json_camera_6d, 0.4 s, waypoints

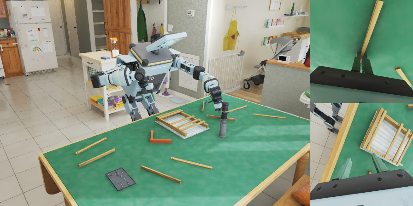R -37 -23 1719, 30 81 50, 93 -14 -33, 60. L 508 106 1840, 29 92 25, 36 -35 86, 7. Base. Camera 804, 0 -93 -37
{"right": {"position": [-0.037, -0.023, 1.719], "rotation": [0.198, -0.568, 0.799, 0.933, -0.141, -0.331], "gripper": 0.060}, "left": {"position": [0.508, 0.106, 1.840], "rotation": [-0.884, 0.161, 0.438, 0.363, -0.354, 0.862], "gripper": 0.007}, "base": [0.000, 0.000, 0.000]}

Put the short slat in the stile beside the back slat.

{"right": {"position": [-0.018, -0.030, 1.726], "rotation": [0.143, -0.613, 0.777, 0.925, -0.197, -0.325], "gripper": 0.057}, "left": {"position": [0.508, 0.078, 1.830], "rotation": [-0.889, 0.161, 0.429, 0.354, -0.353, 0.866], "gripper": 0.000}, "base": [0.000, 0.000, 0.000]}
